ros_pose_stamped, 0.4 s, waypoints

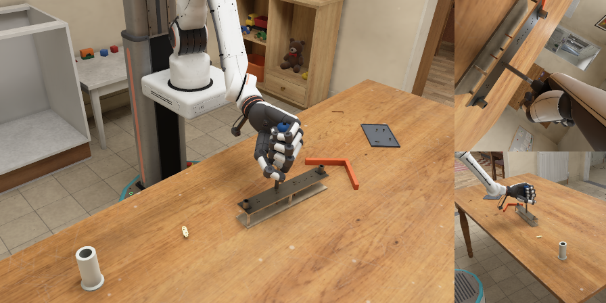R 712 -290 167, 53 -82 -20, 81 56 -15, 0, tips 49 91 145, 29 59 91, 7 55 92, -13 51 85, -31 49 80. Base. Camera 1178 -887 717, -60 58 -55, 69 72 1
pose: {position: {x: 0.7122, y: -0.2899, z: 0.1675}, orientation: {x: 0.317, y: 0.707, z: -0.345, w: 0.530}}
gripper: {position: 0.0000}
thumb: {thumb_x: 0.0494, thumb_y: 0.0914, thumb_z: 0.1453}
index: {index_x: 0.0291, index_y: 0.0586, index_z: 0.0909}
middle: {middle_x: 0.0074, middle_y: 0.0552, middle_z: 0.0924}
ring: {ring_x: -0.0134, ring_y: 0.0508, ring_z: 0.0854}
little: {little_x: -0.0315, little_y: 0.0487, little_z: 0.0805}
base: {forward: 0.0000, left: 0.0000, turn_left: 0.000}

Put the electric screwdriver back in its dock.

pose: {position: {x: 0.7086, y: -0.2955, z: 0.1873}, orientation: {x: 0.326, y: 0.704, z: -0.347, w: 0.528}}
thumb: {thumb_x: 0.0490, thumb_y: 0.0922, thumb_z: 0.1449}
index: {index_x: 0.0300, index_y: 0.0665, index_z: 0.0839}
middle: {middle_x: 0.0074, middle_y: 0.0643, middle_z: 0.0855}
ring: {ring_x: -0.0154, ring_y: 0.0597, ring_z: 0.0794}
little: {little_x: -0.0315, little_y: 0.0576, little_z: 0.0714}
base: {forward: 0.0000, left: 0.0001, turn_left: 0.000}
